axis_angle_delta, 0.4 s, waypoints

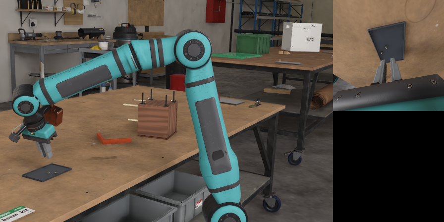R 600 317 77, 5 -41 -91, 99 10 1, 12. Base. Camera -501 1337 555, 51 -83 -21, -85 -53 3

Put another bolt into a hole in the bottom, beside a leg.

position: 0.0 0.4 -4.2; rotation: -0.99 -0.10 0.02 27.3
base: 0.0 0.0 0.0
